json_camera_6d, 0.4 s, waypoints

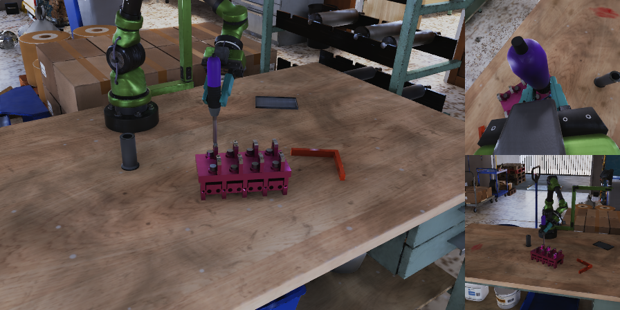R -41 -132 1064, -22 94 -25, -96 -16 25, 31. Camera 631, 2 -87 -49
{"arm": {"position": [-0.041, -0.132, 1.064], "rotation": [-0.191, -0.292, -0.937, -0.956, -0.160, 0.245], "gripper": 0.031}}

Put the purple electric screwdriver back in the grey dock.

{"arm": {"position": [-0.045, -0.156, 1.052], "rotation": [-0.210, -0.291, -0.933, -0.947, -0.175, 0.268], "gripper": 0.000}}
